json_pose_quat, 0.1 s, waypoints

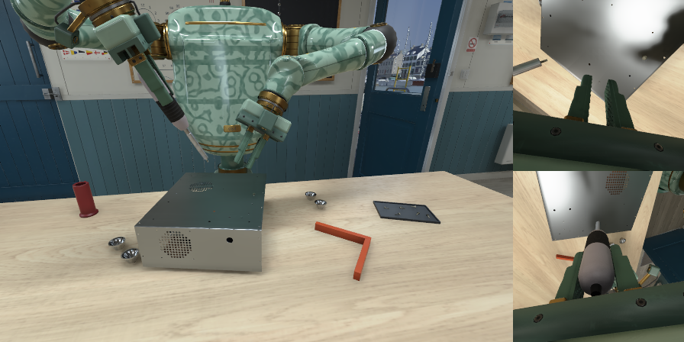R 514 -131 345, -25 40 -88, -97 -11 23, 31. L 476 10 199, 23 -49 -84, 4 87 -49, 18. Base. Camera 981 -32 364, -93 13 -35, 14 99 -1
{"right": {"position": [0.514, -0.131, 0.345], "rotation": [0.060, -0.707, 0.664, 0.234], "gripper": 0.031}, "left": {"position": [0.476, 0.010, 0.199], "rotation": [0.118, -0.012, 0.960, -0.254], "gripper": 0.018}, "base": [0.000, 0.000, 0.000]}

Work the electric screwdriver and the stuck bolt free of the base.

{"right": {"position": [0.527, -0.156, 0.312], "rotation": [0.033, -0.809, 0.577, 0.105], "gripper": 0.000}, "left": {"position": [0.467, 0.024, 0.167], "rotation": [0.043, -0.097, 0.987, -0.118]}}
